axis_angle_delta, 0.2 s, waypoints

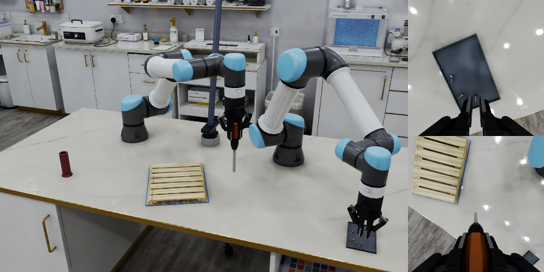R 478 267 294, 1 2 -100, -62 78 1, 30. L 604 757 59, 1 0 -100, 38 92 0, 12. Camera 1807 642 905, -85 -32 -41, -34 94 -2

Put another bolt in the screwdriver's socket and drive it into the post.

right position: 0.0 0.0 0.1; rotation: -0.53 -0.85 0.00 0.1; gripper: 2.1
left position: 0.0 0.0 -1.2; rotation: -0.01 0.02 1.00 0.5
